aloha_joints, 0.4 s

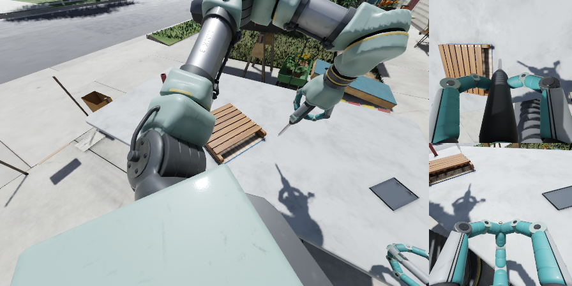R joints 42 51 -55 103 -89 45 -114, 517 -121 854, 30 84 -46, 67 -53 -52, 0, tips 0 -7 133, 7 4 133, -6 4 132. L joints 130 40 -125 109 -109 103 -25, 478 283 1039, 9 27 -96, 64 -76 -15, 27, tips 0 21 132, 18 -14 133, -18 -10 132. Torso joints 323. Base. Head 64 50. Camera 59 69 1353, 28 57 -77, 90 -44 0
[2.268, 0.694, -2.175, 1.901, -1.902, 1.806, -0.435, 0.19, 0.000, 0.021, 0.132, 0.018, -0.014, 0.133, -0.018, -0.010, 0.132, 0.737, 0.896, -0.965, 1.800, -1.547, 0.777, -1.988, 0.00, 0.000, -0.007, 0.133, 0.007, 0.004, 0.133, -0.006, 0.004, 0.132, 0.323, 0.000, 0.000, 0.000, 1.117, 0.880]

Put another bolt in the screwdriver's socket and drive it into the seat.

[2.294, 0.893, -2.257, 1.955, -2.127, 1.881, -0.789, 0.09, 0.001, 0.005, 0.121, -0.001, 0.002, 0.116, -0.002, -0.001, 0.121, 0.525, 0.722, -0.817, 1.802, -1.361, 0.606, -2.289, 0.00, 0.000, -0.002, 0.130, 0.001, 0.001, 0.129, -0.003, 0.002, 0.129, 0.322, 0.000, 0.000, 0.000, 1.115, 0.880]
